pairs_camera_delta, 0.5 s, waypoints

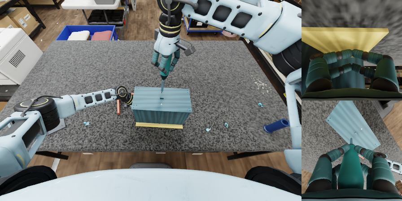R 53 -126 458, -1 53 85, -71 60 -38, 8, tips 21 -11 129, 19 13 129, -19 6 128, -19 -8 128. L -13 57 735, 67 43 61, 6 -85 53, 0, tips 19 7 108, 19 -5 107, -19 -6 108, -19 6 108. Base. Head 0 58. Camera 1434, 0 -53 -85

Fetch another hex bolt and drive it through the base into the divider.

R: position x=+0 y=+2 z=+2 grip=-8 thumb thumb_x=-3 thumb_y=+21 thumb_z=-12 index index_x=+0 index_y=-33 index_z=-22 middle middle_x=+0 middle_y=-28 middle_z=-20 ring ring_x=+0 ring_y=+28 ring_z=-20 | L: position x=+0 y=+0 z=+0 thumb thumb_x=+0 thumb_y=-2 thumb_z=-1 index index_x=+0 index_y=+3 index_z=-2 middle middle_x=+0 middle_y=+5 middle_z=-3 ring ring_x=+0 ring_y=-5 ring_z=-3 | base forward=+0 left=+0 turn_left=+0.0
